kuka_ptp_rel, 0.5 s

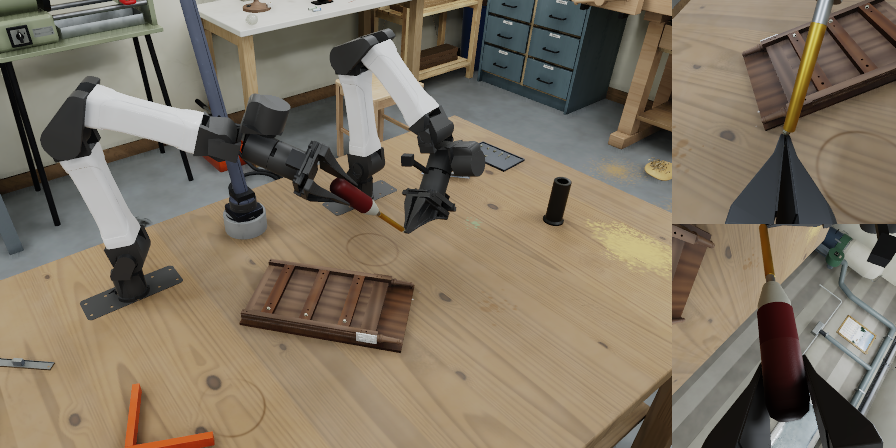R joints 57 -10 119 1 108 50, 322 64 233, 75 58 -32, -26 70 66, 35. L joints -13 -10 141 30 42 90, 338 206 102, 38 -67 -64, -92 -21 -32, 2. Camera 1027 -464 782, -67 47 -58, 59 81 -2

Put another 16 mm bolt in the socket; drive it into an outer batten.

R: GRIP(30.2)
L: PTP_REL {A1 0.00, A2 -0.18, A3 0.68, A4 -0.52, A5 -0.21, A6 0.00}
L: GRIP(0.6)
